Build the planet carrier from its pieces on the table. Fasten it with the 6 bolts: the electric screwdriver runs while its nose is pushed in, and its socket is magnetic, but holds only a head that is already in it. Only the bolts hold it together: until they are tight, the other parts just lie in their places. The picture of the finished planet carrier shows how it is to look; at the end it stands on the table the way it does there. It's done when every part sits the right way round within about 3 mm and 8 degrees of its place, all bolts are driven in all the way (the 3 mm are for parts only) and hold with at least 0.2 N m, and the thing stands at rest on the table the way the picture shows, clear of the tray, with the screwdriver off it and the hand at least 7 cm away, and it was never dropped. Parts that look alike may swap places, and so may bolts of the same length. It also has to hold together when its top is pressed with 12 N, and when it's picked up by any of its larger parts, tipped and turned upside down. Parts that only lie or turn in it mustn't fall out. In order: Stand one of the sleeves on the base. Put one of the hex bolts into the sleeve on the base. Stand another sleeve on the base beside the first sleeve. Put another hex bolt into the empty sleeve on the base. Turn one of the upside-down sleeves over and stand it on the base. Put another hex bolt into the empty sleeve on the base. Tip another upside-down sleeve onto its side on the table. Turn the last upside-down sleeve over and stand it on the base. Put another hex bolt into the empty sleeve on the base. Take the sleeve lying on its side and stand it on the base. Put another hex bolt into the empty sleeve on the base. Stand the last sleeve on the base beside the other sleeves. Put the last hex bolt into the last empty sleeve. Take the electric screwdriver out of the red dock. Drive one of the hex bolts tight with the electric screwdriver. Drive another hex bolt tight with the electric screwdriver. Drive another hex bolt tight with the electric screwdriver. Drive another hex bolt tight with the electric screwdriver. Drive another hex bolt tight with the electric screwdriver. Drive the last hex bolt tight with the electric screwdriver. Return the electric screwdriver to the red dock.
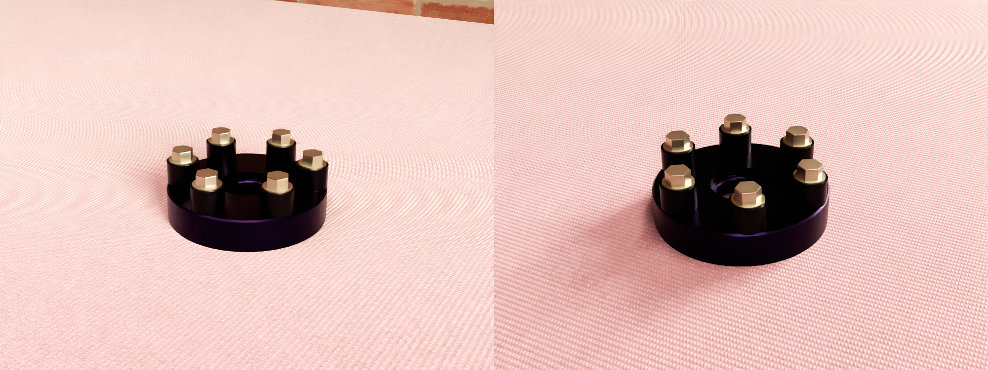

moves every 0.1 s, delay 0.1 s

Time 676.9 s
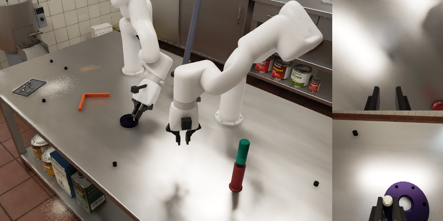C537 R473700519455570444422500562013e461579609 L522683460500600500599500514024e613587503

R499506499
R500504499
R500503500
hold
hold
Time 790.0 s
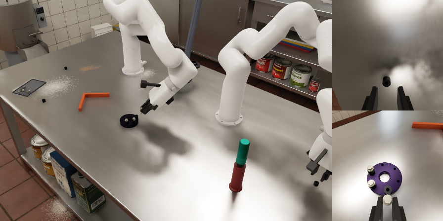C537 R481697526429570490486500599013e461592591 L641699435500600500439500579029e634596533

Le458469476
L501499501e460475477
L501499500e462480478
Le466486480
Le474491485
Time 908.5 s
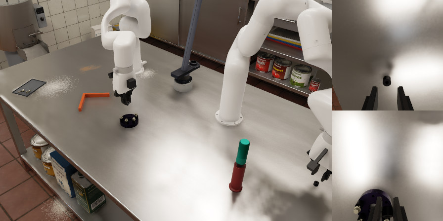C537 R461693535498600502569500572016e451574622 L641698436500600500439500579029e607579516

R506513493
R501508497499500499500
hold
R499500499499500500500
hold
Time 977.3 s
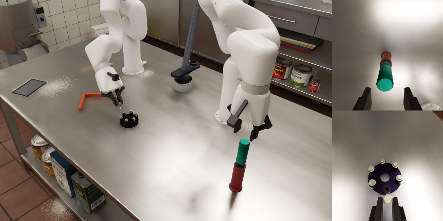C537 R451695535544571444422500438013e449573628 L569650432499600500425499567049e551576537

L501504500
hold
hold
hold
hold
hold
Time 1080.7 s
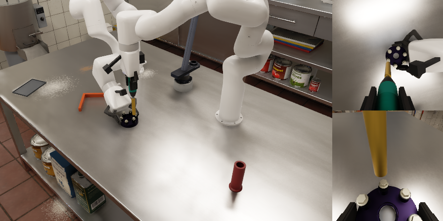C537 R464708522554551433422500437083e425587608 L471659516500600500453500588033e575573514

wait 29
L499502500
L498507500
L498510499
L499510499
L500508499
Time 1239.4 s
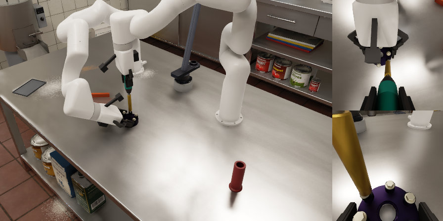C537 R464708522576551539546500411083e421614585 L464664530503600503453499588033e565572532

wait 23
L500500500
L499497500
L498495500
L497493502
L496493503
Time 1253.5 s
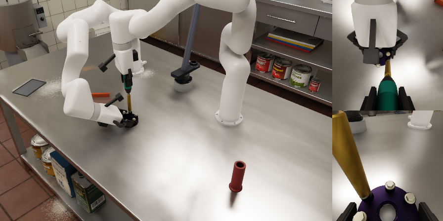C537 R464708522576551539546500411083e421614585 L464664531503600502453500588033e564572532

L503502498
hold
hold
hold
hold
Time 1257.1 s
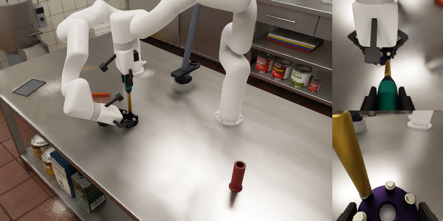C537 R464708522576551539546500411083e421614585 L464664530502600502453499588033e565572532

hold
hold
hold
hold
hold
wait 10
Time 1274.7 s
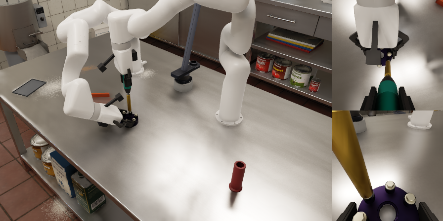C537 R464708522576552539546500411083e421614585 L463664530504600502453500588033e563572532

L501502500
L501503501
L502503501
hold
L503502501
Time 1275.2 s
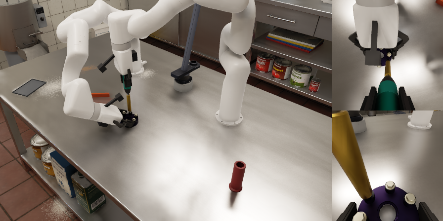C537 R464708522576551539546500411083e421614585 L463664530504600502453500588033e563572532

L503503501
hold
L503503500
hold
L502503500
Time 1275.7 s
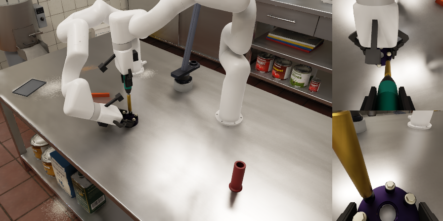C537 R464708522576552539546500411083e421614585 L464664530503600502453500588033e564572532

hold
L500502500500500500500
hold
L501503500
L501503500
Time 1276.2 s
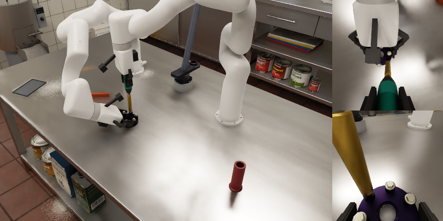C537 R464708522576552539546500411083e421614585 L464664530504600502453500588033e564572532

hold
hold
hold
hold
hold
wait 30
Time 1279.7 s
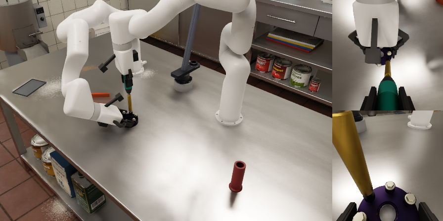C537 R464708522576552539546500411083e421614585 L464664530504600502453500588033e564572532

hold
hold
hold
hold
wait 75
L501499500
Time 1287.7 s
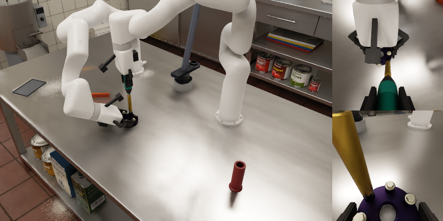C537 R464708522576552539546500411083e421614585 L464664530504600502453500588033e564572532

L501494500
L501489500
L500483501
L502487502
L504495503
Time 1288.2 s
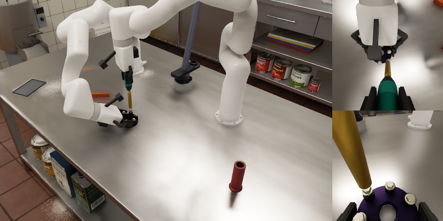C537 R464708522576552539546500411083e421614585 L465660530504600502453500588033e566572532

L504500503
hold
hold
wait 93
L498503500
L496508499
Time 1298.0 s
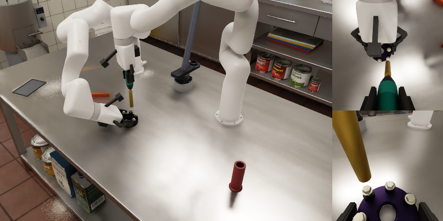C537 R464708522576552539546500411083e421614585 L466660531504600502453500588033e567572533

L496510499
L497508499
L499505499
L500504499
L500502500
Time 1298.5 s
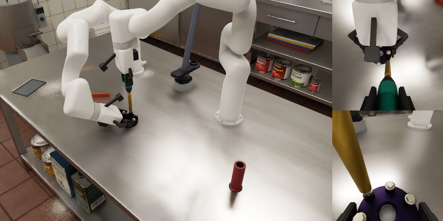C537 R464708522576552539546500411083e421614585 L464664531504600502453500588033e564572532

L501501501
L501502500
hold
hold
L500502498
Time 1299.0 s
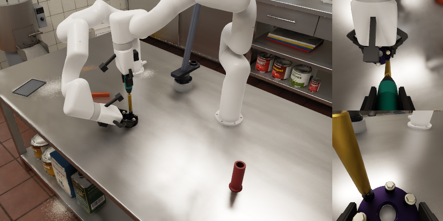C537 R464708522576552539546500411083e421614585 L464664531504600503453499588033e564572532

L499502498
L499502497
hold
hold
hold
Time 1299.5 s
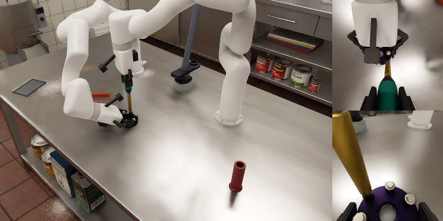C537 R464708522576552539546500411083e421614585 L464664530504600503453499588033e564572532

hold
hold
hold
hold
hold
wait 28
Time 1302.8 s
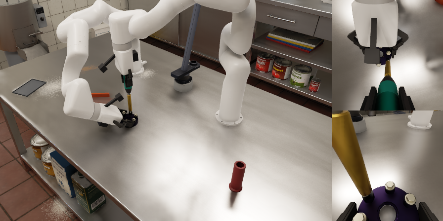C537 R464708522576552539546500411083e421614585 L464664530504600503453499588033e564572532

hold
hold
hold
hold
hold
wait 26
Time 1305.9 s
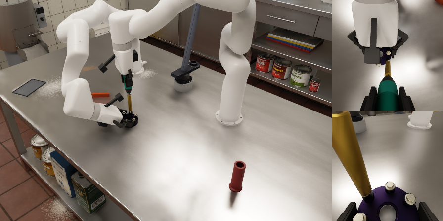C537 R464708522576552539546500411083e421614585 L464664530504600503453499588033e564572532

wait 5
L501501500
L501498500
L501496500
L500494501
L498493502
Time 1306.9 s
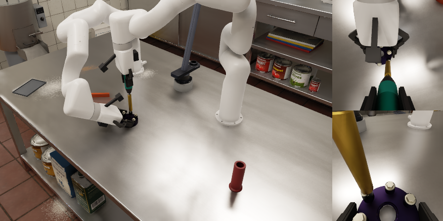C537 R464708522576552539546500411083e421614585 L464664530504600502453500588033e564572532

hold
hold
hold
hold
hold
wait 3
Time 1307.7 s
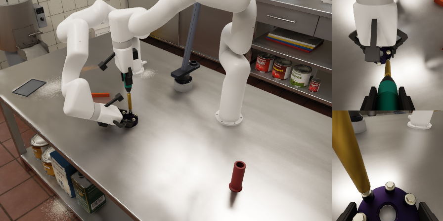C537 R464708522576552539546500411083e421614585 L464662531504600502453500588033e564572532

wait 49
L500500500
L500501500
L500503501
L500503501
L501502501
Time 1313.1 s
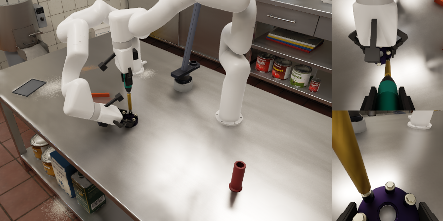C537 R464708522576552539546500411083e421614585 L464663531504600502453500588033e564572532

L500501501
L500502501
hold
L501503500
hold
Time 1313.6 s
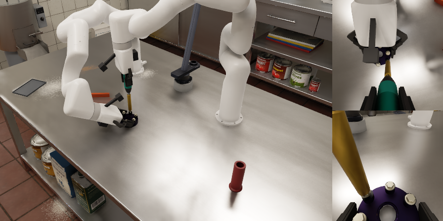C537 R464708522576552539546500411083e421614585 L464664531503600502453500588033e564572532

hold
L501503498
L501502497
hold
L502502498
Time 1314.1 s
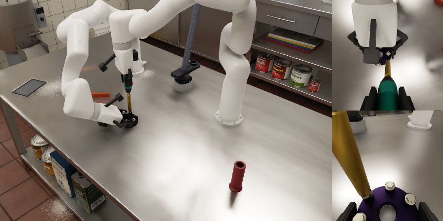C537 R464708522576552539546500411083e421614585 L464664531503600502453500588033e564572532

hold
hold
hold
hold
hold
hold
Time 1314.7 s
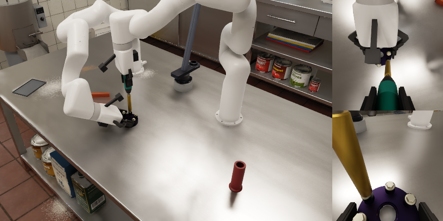C537 R464708522576551539546500411083e421614585 L464664530503600502453500588033e564572532

hold
hold
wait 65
L500499500
L498496501
L495494504498500497500
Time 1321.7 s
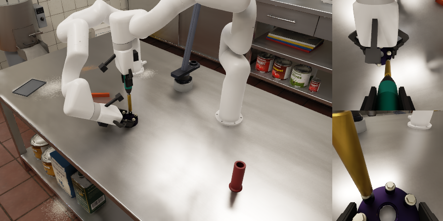C537 R464708523576551539546500411083e421614585 L464664530504600502453500588033e564572532

L492493506497500496500
L491495508496500494500
L491497506496500494500
L494498505
hold
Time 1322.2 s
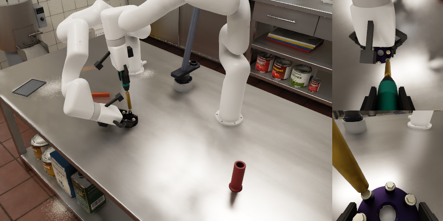C537 R464708523576551540546500411083e421614585 L460662533512599497453509588033e557574531

hold
hold
hold
L500499500499500500500
hold
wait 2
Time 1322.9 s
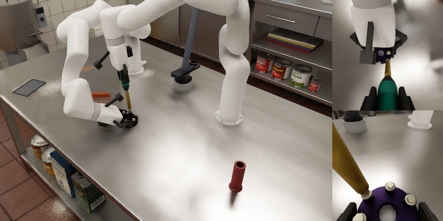C537 R464708522576551540546500411083e421614585 L460662533512599496453510588033e556574532

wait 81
L500501499
L500502499
L500503499
L500503500
L500503500
L500502500
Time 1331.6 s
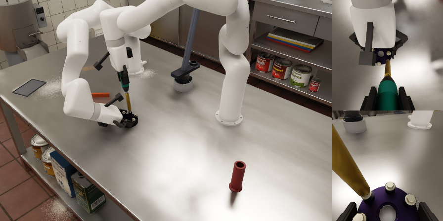C537 R464708522576552539546500411083e421614585 L460663533512599496453510588033e555574531

L500501499
hold
L501501499
hold
hold
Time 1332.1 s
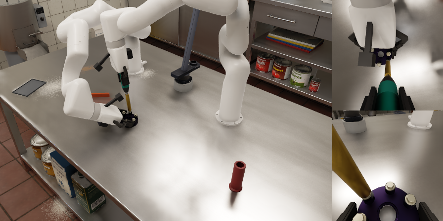C537 R464708522576552539546500411083e421614585 L460664533512599496453509588033e556574531

hold
L501502500
L501502500500500499500
hold
hold
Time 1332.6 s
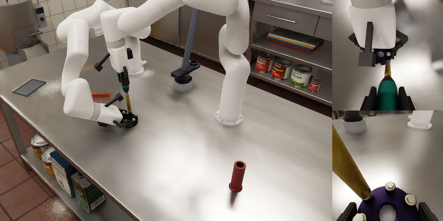C537 R464708522576552539546500411083e421614585 L460664533512599496453509588033e556574531

hold
hold
hold
hold
hold
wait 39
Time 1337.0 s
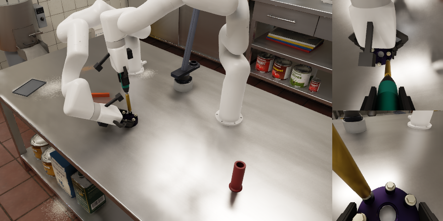C537 R464708522576552539546500411083e421614585 L460664533512599496453509588033e556574531

hold
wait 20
L501503500
L501504500
L502504500
L502504500
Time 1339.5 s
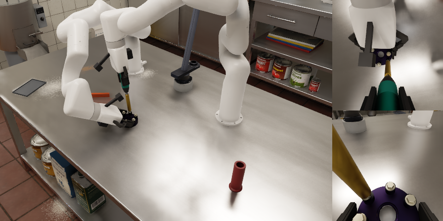C537 R464708522576552539546500411083e421614585 L460664533512599496453509588033e556574531

L502504500
L502505500
hold
hold
L502505500
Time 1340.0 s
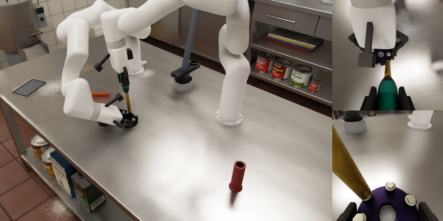C537 R464708522576551539546500411083e421614585 L460665532511599496453509588033e556574531

hold
L502505498
hold
L501503500
L502504500
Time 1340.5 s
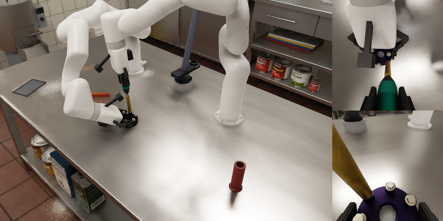C537 R464708522576552539546500411083e421614585 L460666532512599496453509588033e555574531

hold
hold
hold
hold
hold
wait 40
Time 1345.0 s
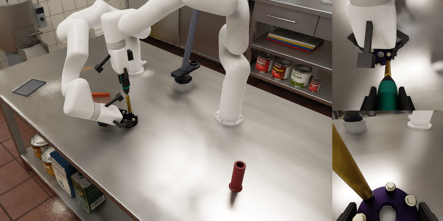C537 R464708522576552539546500411083e421614585 L460666532512599496453509588033e556574531

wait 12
L501503500
L500500500
L499497499
L502496498501500501500
L504496497502500503500
L506497496503500505500
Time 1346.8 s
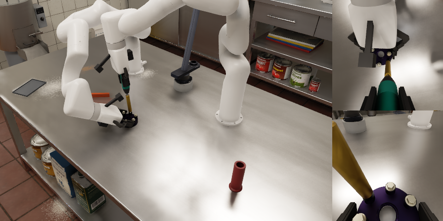C537 R464708522576551539546500411083e421614585 L461665532511599497453508588033e556574531

L506499496503500505500
L506499496503500504500
L504498498502500503500
hold
hold
